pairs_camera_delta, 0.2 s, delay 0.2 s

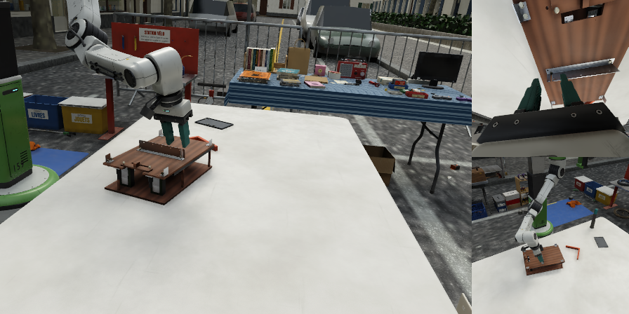R -163 -47 1094, 7 82 57, -92 -16 34, 40. Base. Camera 1266, 7 -93 -36

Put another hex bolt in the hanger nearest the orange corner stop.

position x=+4 y=-14 z=+0 rotation rx=-2.1 ry=-3.9 rz=-2.3 grip=+3 | base forward=+0 left=+0 turn_left=+0.0
